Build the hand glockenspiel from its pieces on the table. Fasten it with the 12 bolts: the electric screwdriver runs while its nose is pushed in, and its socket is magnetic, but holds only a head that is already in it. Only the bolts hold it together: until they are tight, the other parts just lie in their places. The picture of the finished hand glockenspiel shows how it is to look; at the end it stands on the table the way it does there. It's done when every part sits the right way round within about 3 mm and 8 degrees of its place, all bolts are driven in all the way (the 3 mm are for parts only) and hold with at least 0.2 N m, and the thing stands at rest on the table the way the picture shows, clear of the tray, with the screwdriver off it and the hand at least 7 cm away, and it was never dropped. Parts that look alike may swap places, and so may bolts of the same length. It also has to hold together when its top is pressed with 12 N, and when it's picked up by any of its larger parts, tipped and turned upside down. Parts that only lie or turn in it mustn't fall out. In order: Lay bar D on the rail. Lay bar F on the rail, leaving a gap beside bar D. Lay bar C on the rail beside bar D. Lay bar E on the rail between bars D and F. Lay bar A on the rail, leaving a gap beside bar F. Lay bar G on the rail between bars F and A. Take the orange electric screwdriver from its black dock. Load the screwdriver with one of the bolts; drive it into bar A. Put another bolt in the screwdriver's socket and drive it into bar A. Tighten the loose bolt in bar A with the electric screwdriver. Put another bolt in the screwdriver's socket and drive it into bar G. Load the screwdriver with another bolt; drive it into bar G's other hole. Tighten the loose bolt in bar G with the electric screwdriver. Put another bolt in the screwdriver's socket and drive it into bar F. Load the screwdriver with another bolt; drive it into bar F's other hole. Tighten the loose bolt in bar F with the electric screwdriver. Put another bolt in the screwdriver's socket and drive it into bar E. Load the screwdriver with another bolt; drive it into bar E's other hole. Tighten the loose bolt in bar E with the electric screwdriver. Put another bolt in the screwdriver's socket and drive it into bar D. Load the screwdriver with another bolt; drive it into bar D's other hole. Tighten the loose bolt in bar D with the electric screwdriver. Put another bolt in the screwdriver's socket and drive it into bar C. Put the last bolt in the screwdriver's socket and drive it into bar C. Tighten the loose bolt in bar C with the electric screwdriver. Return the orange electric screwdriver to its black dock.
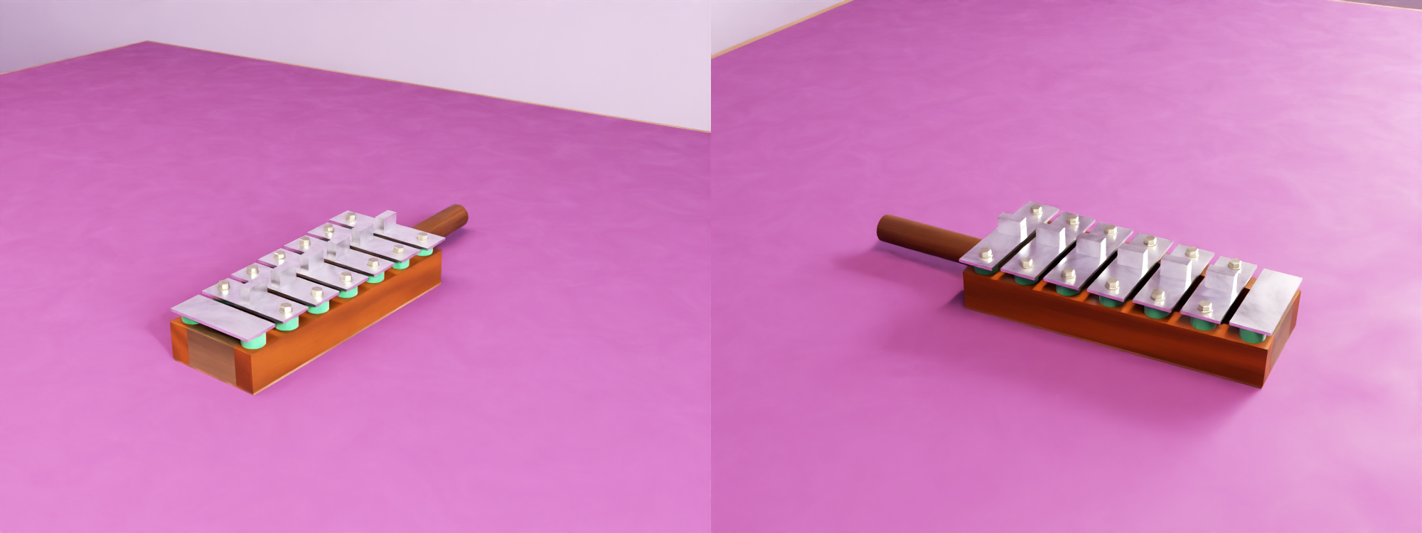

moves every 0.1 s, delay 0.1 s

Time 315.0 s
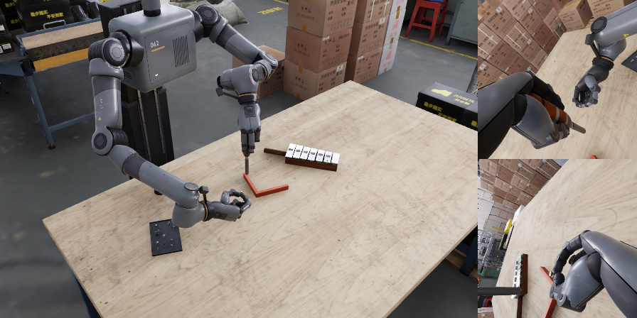C536 R501726505539498592582546466000t518540607i524553608m506544566r487542559e396686522 L505687519501600500486500599021t517472623i525434624m506434623r486457556e524664627

R505504526504499499500
R506498521501499500500
R505496516
R503496509
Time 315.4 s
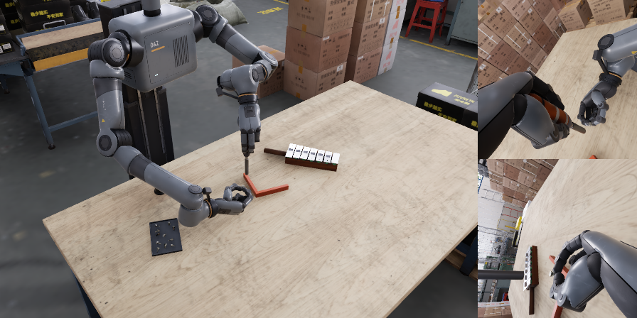C536 R503728515537492592583547470000t518540607i524553608m506544566r487542559e395689526 L505687519501600500486500599021t517472623i525434624m506434623r486457556e524664627

hold
R500500500
hold
hold
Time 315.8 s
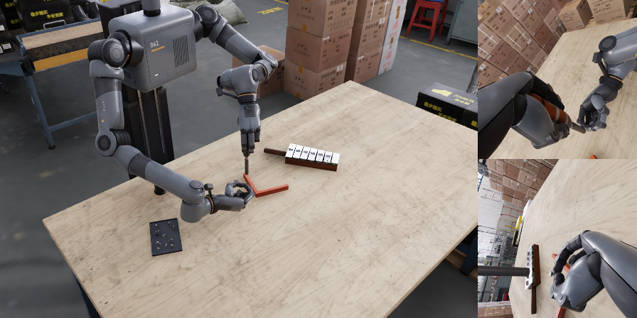C536 R504727517537492592583547470000t518540607i524553608m506544566r487542559e394689526 L505687519501600500486500599021t517472623i525434624m506434623r486457556e524664627

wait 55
Li499515495
Li499515495
Li499515495
Rt502502499
hold
Li499515495
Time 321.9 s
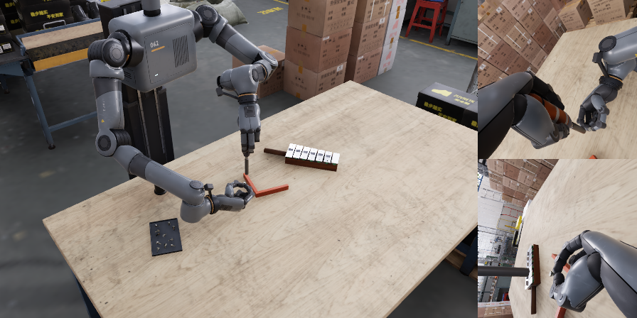C536 R504727517537492592583547470000t518540607i524553608m506544566r487542559e394689526 L505687519501600500486500599021t517472623i525434624m506434623r486457556e524664627

Li499515495
Li499515495
L499502498501500501500i499515495
L497507495502500501500i499515495
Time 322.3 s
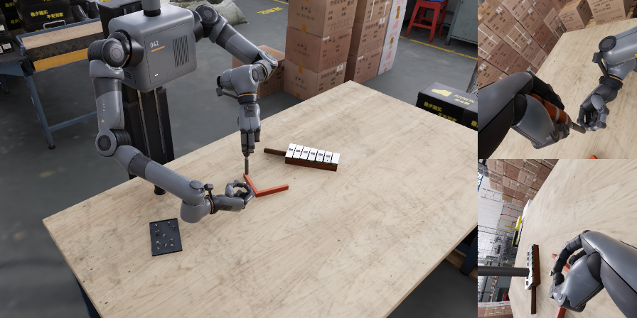C536 R504727517537492592583547470000t518540607i524553608m506544566r487542559e394689526 L505688518500600501486499599021t517472623i525434624m506434623r486457556e523664627

L496510493502500501500i499515495
L496511493502500500500i499515495
L497510495502500500500i499515495
L499508498i499515495
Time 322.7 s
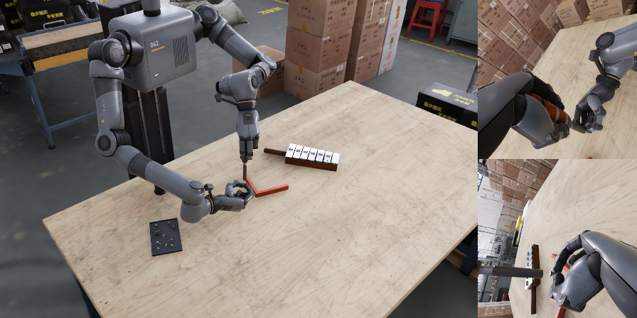C536 R504727517537492592583547470000t518540607i524553608m506544566r487542559e394689526 L504693516499600504486496599021t517472623i525434624m506434623r486457556e522665624

L499506500i499515495
L500504500i499515495
Rt501502499 L500502500i499515495
L501501499i499515495
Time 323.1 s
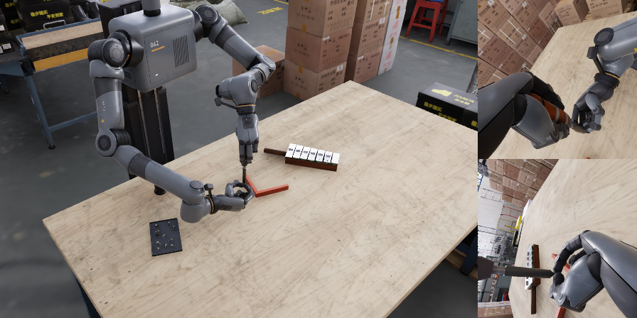C536 R504727517537492592583547470000t518540607i524553608m506544566r487542559e394689526 L504695515499600504486496599021t517472623i525434624m506434623r486457556e521666624

L501500500
L501500502
L499500503
L498499503i499515495
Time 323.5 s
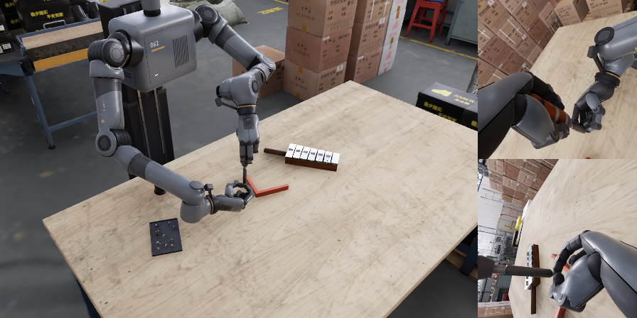C536 R504727517537492592583547470000t518540607i524553608m506544566r487542559e394689526 L504695516499600504486496599021t517472623i525434624m506434623r486457556e521666624

L497499501i499515495
L497500499i499515495
L498500497i499515495
L500499497
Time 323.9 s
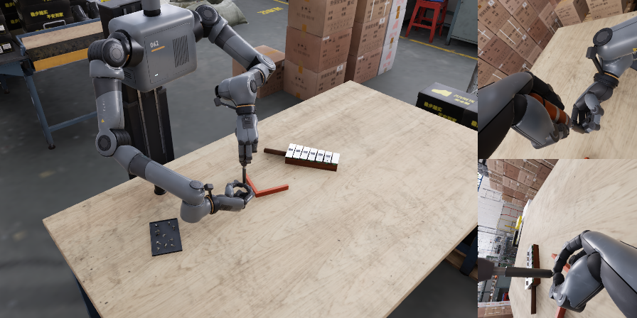C536 R504727517537492592583547470000t518539607i524553608m506544566r487542559e394689526 L503695515499600504486496599021t517472623i525434624m506434623r486457556e521666623

L502499499
R500499501 L503499501
hold
L500500502
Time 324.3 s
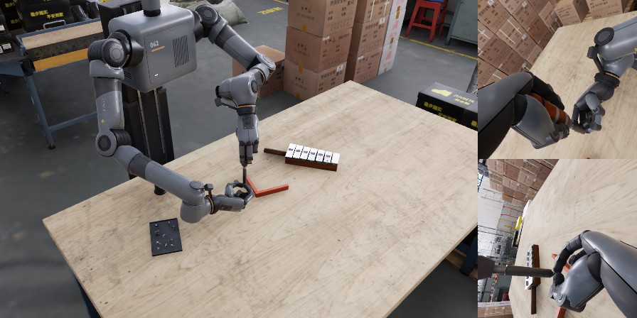C536 R504727517537492592583547470000t518539606i524553608m506544566r487542559e394689526 L504695515499600504486496599021t517472623i525434624m506434623r486457556e521666623

L499500502500506500500
L499499501500514500500
L500499500500522500500
L500500500500529500500
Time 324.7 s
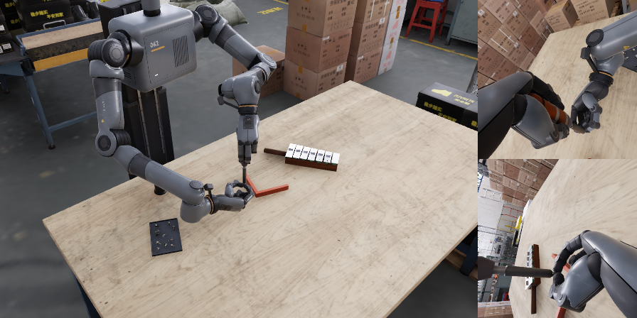C536 R504727517537492592583547470000t518539607i524553608m506544566r487542559e394689527 L503695515500600504506496600021t517472623i525434624m506434623r486457556e523664624

L500499501500532500500
L500498501500532500500
L500498500500530500500
L500498500500527500500
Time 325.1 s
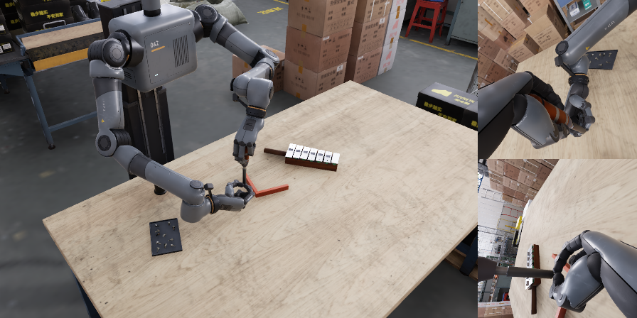C536 R504727517537492592583547470000t518539607i524553608m506544566r487542559e394689527 L504695516502600504551495586021t517472623i525434624m506434624r486457556e525659621

L500499500500509500500
L500499500500486500500
L500500501500472500500
L499499501500466500500
